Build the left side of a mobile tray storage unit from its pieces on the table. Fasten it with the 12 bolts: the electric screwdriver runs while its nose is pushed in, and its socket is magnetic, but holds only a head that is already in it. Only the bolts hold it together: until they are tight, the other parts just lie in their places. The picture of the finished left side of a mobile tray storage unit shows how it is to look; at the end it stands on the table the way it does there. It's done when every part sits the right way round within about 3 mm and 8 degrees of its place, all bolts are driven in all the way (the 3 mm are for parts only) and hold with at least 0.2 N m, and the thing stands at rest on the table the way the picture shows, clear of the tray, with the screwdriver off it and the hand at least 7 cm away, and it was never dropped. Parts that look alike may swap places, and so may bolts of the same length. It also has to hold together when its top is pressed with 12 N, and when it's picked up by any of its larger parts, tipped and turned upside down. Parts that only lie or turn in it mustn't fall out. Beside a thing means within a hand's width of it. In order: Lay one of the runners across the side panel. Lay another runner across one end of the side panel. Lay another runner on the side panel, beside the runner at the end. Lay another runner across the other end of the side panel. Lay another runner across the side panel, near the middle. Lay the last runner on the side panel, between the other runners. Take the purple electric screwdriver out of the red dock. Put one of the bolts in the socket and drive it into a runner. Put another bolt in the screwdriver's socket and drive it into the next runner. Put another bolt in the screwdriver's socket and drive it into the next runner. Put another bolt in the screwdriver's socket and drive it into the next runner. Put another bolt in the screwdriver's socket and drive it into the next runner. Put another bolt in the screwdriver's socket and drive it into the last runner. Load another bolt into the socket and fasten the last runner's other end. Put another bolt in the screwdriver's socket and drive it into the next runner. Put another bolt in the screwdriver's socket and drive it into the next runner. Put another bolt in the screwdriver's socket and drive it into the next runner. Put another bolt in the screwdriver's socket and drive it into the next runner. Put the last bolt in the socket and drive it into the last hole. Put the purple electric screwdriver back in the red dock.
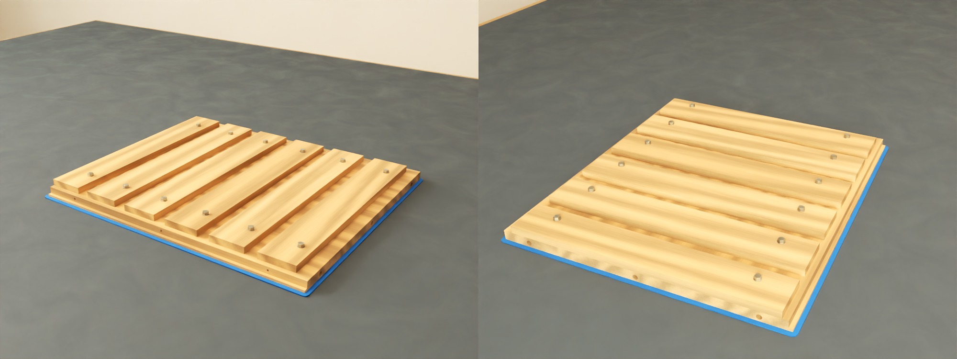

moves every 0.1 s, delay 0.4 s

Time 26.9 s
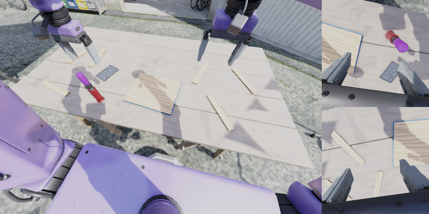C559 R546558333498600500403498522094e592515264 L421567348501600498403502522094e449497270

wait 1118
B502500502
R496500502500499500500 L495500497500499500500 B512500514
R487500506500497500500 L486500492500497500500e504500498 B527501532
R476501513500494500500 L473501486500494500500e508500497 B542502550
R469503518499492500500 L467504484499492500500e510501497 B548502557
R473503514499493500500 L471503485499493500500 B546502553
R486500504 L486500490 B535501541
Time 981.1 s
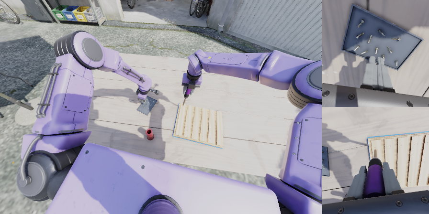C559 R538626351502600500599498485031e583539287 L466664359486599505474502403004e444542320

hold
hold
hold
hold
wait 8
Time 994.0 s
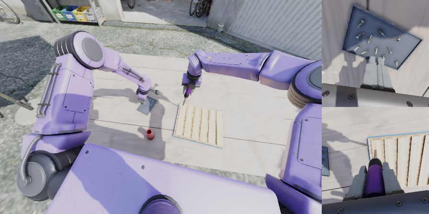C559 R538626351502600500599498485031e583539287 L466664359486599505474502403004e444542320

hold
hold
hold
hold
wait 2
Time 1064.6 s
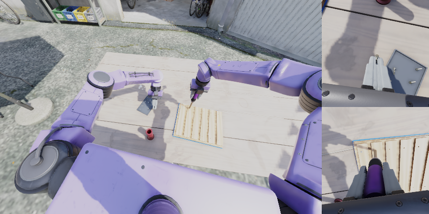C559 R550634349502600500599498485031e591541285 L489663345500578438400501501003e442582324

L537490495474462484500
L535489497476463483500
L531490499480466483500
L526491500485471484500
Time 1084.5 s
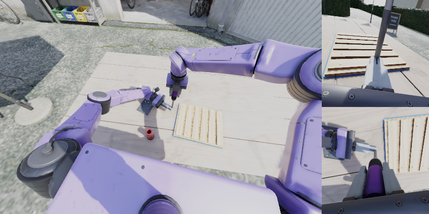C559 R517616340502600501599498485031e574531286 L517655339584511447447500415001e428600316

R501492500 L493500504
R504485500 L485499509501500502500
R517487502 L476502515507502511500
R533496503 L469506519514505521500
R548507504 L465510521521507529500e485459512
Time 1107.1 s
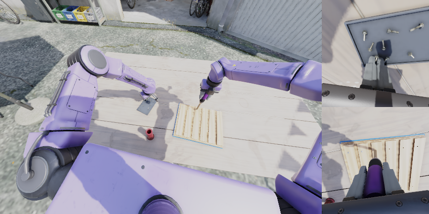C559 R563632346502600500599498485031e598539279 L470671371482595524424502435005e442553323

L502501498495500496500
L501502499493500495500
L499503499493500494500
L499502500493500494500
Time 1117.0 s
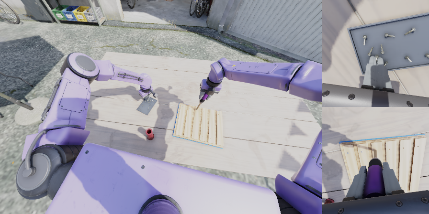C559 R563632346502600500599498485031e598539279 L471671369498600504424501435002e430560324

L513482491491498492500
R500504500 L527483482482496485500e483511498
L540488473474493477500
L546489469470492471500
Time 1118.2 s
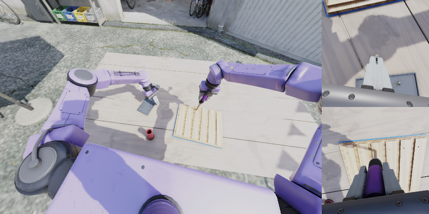C559 R563634346502600500599498485031e598540280 L496662352552574457435501424002e422579322

L527491485485494478500
L519494490489496484500
L510497495494498491500
R500505500 L505499498
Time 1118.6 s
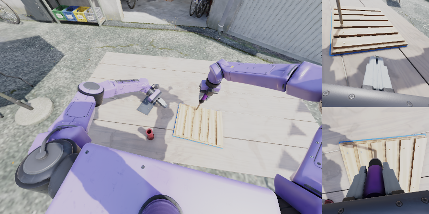C559 R563634346502600500599498485031e598540280 L511657343578533446443500418002e426594319

hold
hold
hold
hold
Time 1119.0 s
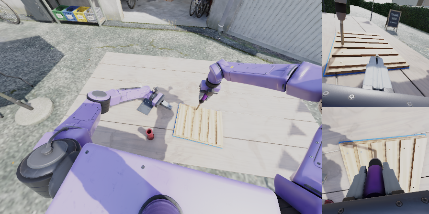C559 R563634346502600500599498485031e598540280 L517655339584511447446500416002e429600317

hold
R500505500
hold
hold
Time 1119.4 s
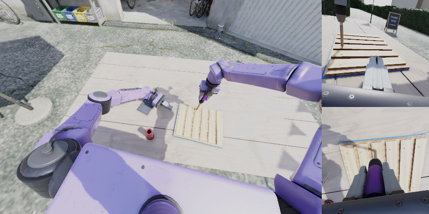C559 R563634346502600500599498485031e598540280 L517655339584511447447500415002e429600317

R501505500
hold
hold
hold
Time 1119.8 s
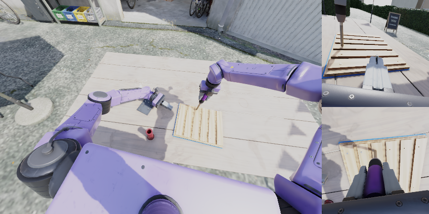C559 R563634346502600500599498485031e598540280 L517655339584511447447500416002e429600317

R500505500
hold
hold
hold
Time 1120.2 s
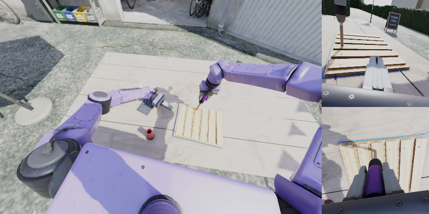C559 R563634346502600500599498485031e598540280 L517655339584511447447500416002e429600317

R501505500
hold
hold
R500505500
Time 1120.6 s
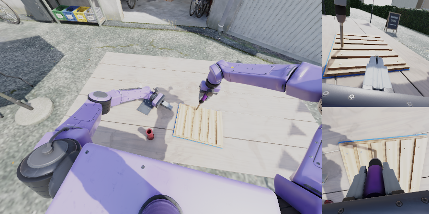C559 R563635346502600500599498485031e598540280 L517655339584511447447500416002e429600317

hold
hold
hold
hold
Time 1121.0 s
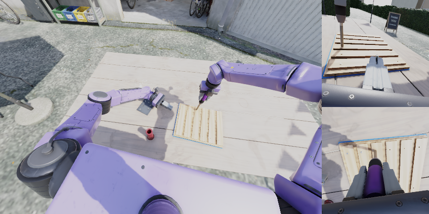C559 R563635346502600500599498485031e598540280 L517655339584511447447500416002e429600317

hold
hold
hold
hold
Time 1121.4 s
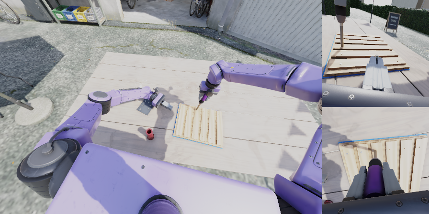C559 R563635346502600500599498485031e598540281 L517655339584511447447500416002e429600317

hold
hold
hold
hold
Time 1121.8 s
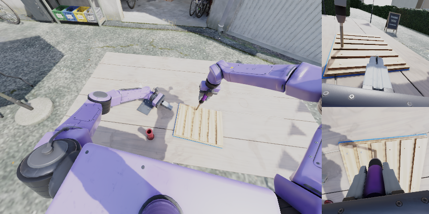C559 R563635346502600500599498485031e598540281 L517655339584511447447500416002e429600317

hold
hold
hold
hold
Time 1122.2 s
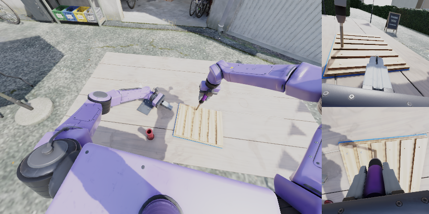C559 R563635346502600500599498485031e598540280 L517655339584511447447500416002e429600317

hold
hold
hold
hold
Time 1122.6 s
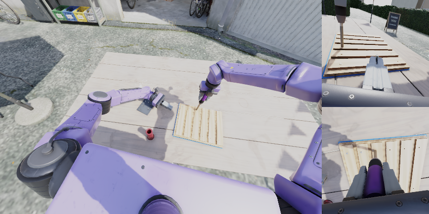C559 R563635346502600500599498485031e598540280 L517655339584511447447500416002e429600317

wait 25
R500503500
R500502500
R500499500
R500495500
R498487500
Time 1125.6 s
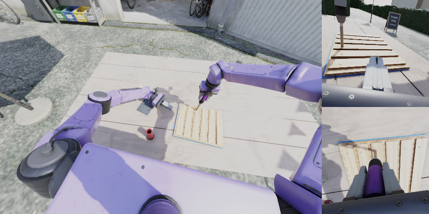C559 R563635346502600500599498485031e598540280 L517655339584511447447500416002e429600317

R494478499
R479470497
R462470494
R448473492
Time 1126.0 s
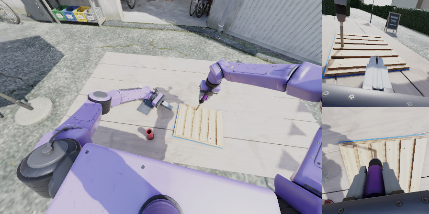C560 R563634346502600500599498485031e598540279 L517655339584511447447500416002e429600316

R443475493
R442475492
R443475491
R444475491
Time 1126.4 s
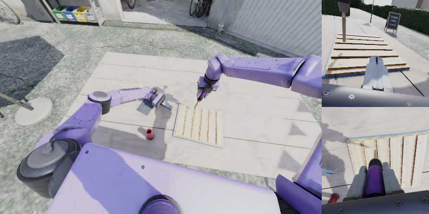C559 R553624345502600501599498485031e594535280 L517655339584511447446500416002e428600317

R445476491e468488506
R450479492
R457482493
R469486495
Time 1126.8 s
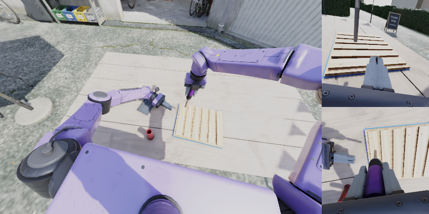C559 R534616342502600500599498485031e585531282 L517655339584511447446500416002e429600316

R479490497
R489495498
hold
hold
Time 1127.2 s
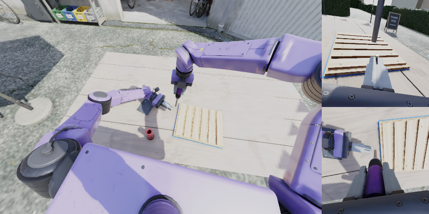C559 R519610339502600500599498485031e576528283 L517655339584511447447500416002e429600316

hold
hold
hold
hold
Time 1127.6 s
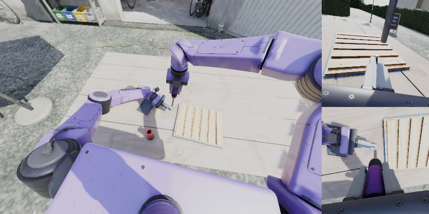C559 R516609339502600500599498485031e574528284 L517655339584511447447500416002e429600316

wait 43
R500500500
R501503501
R501509502
R501514503
R501516503
R501514503
R501511501
R500509500
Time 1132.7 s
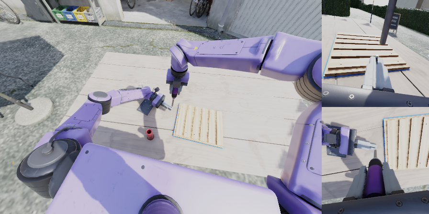C559 R516611340502600500599498485031e574529285 L517655339584511447447500416002e429600316

R500507499
R500506499
R500506499 L501497500
hold
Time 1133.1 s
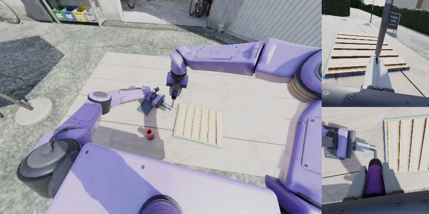C560 R517616340502600500599498485031e574531286 L517655339584511447446500416002e429600316

hold
R500504500
hold
hold
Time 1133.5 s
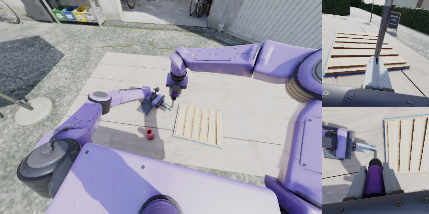C559 R517617340502600500599498485031e574532286 L517656339584512447446500416002e429600316

R500502499
R500500499
R500499499
R500498499
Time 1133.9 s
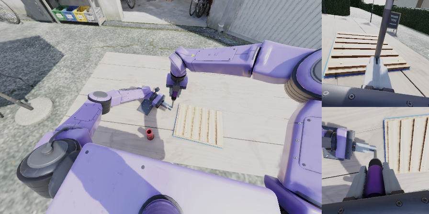C559 R517617340502600500599498485031e574532286 L517655339584512447446500416002e429600316

hold
R500499500
hold
hold
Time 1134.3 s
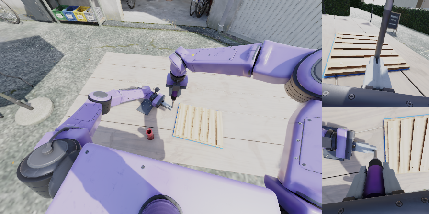C559 R517617340502600500599498485031e574531286 L517655339584512447446500416002e429600316

hold
hold
hold
hold
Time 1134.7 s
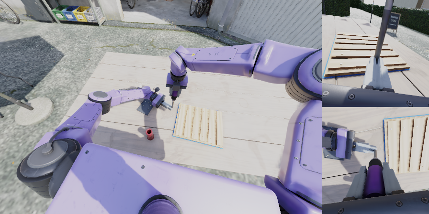C559 R517617340502600500599498485031e574531286 L517655339584511447447500416002e429600316

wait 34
L500500499500500499518
hold
hold
hold
R501498499 L498500501
R502491499 L491499504500499501500e493500499
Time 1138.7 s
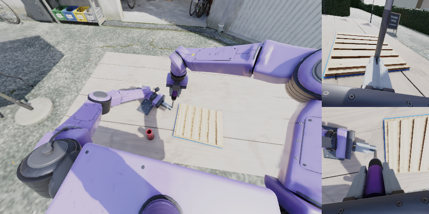C559 R517617340502600500599498485031e574532286 L517655339584511447447500416020e429600316

R505485500 L482499506502498504500
R516486500 L472501500506495511500
R529494501 L465504490511492520500
R543504501 L458508478515488528500e427450490
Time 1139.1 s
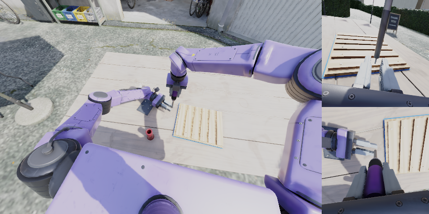C560 R517616340502600500599498485031e574531286 L516655339584511447447500415020e429600316

R553510501 L453511471518486535500
R559512500 L450512471518485539500
R561514500e533503485 L450511477517484541500
R561514500 L452510488514484542500
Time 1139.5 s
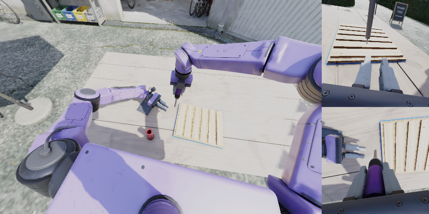C560 R525614341502600500599498485031e580530283 L506656337584531456454499411020e412590315

R562515501 L454509500512483542487
R562514502 L453508516510483544500
R562515502 L451508530509483545500e599412516
R556513501 L451506543507483547500
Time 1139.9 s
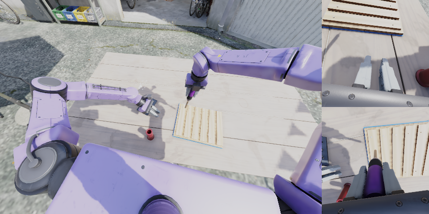C559 R544619341502600501599499485031e592531279 L490660329566572480471500404020e398567312

R549511501 L454504552505483547500
R536507501 L460501552503484544500
R524505501 L467500548501486539500e583507500
R513503500 L476500537500490530500
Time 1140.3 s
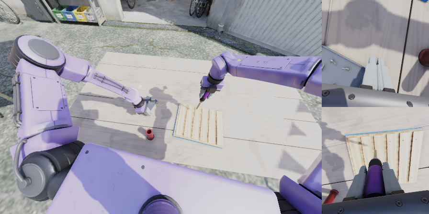C559 R564624342501600500599499485031e601534274 L475663335526597497490500401004e423539317

R506501500 L484499526500493521500e548516499
L492499515500496513500
L496499507
hold
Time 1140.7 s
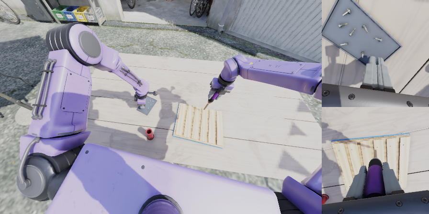C560 R575626342502600500599498485031e605536271 L463664351481598499507501400004e451538317

hold
hold
hold
hold
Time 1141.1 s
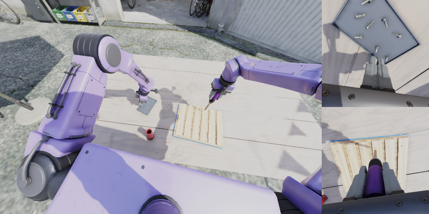C559 R575626342502600500599498485031e606536271 L461664355470595498510501401004e458541317

hold
hold
hold
hold
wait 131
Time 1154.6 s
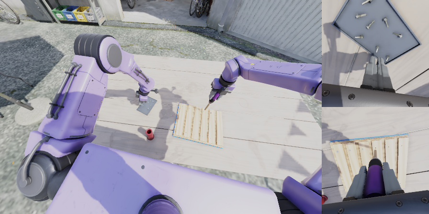C559 R575626342502600500599498485031e606536271 L461664355470595498510501401004e458541317

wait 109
R500500500 L500501500
R500501500 L500504500
R500504500 L499509500
R501508501 L499515500
R501510502 L499517500
R501510502 L500515500
R500507501 L501510500
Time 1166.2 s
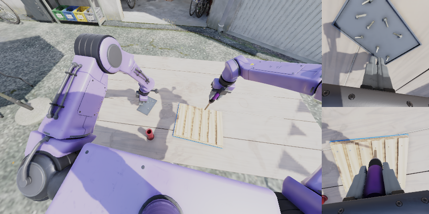C559 R575627342502600500599498485031e606536272 L461664355470595498510501401004e459542318

R500506500 L502505500
R500504499 L504502500
R500503500 L505500500
R500502500 L506500500500501500500
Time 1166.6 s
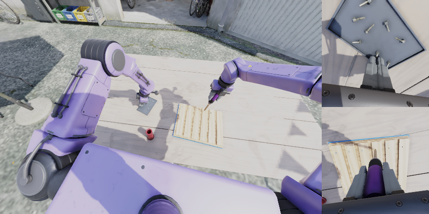C560 R576630342502600500599498485031e605538273 L461670355470595498510501401004e460546319

R500501500 L505500500
R500501499 L506500500
L505500500
L505500500500500499500
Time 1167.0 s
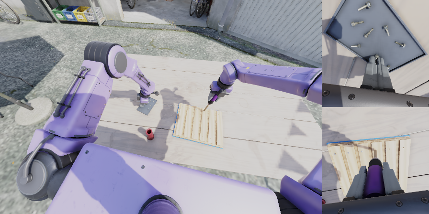C559 R576632343502600500599498485031e606539273 L462670355470595498510501401004e461547319

R500499500 L503501500501500496500
L502501500501500494500
L500502500501500492500
L500502500501500491500
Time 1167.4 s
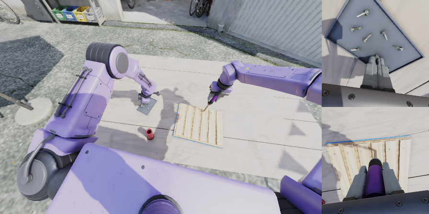C559 R576633342502600500599498485031e606539273 L464671355470595499509501400004e461547319

L500502500501500490500
L500501500501500490500
L500501500501500490500
L500502500501500491500
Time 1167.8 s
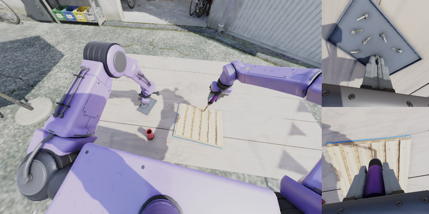C559 R576633343502600500599498485031e606539273 L465671355476597499509502400004e458546319

L500502500501500492500
L500502499501500494500
L500502499500500496500
L500502499500499497500
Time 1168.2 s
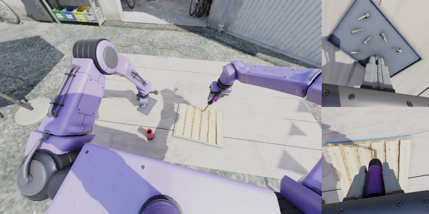C559 R576633343502600500599498485031e606539273 L465672355488599501510502400004e451545320

hold
hold
hold
hold
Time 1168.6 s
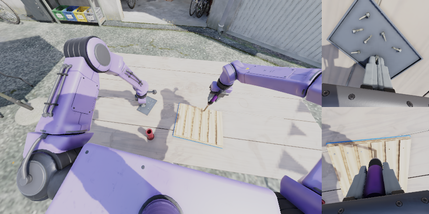C559 R576633343502600500599498485031e606539274 L465672356495600502510502400004e447544321

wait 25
L500501500500500500495
R500500500
R500501500
R500503500
R500504500
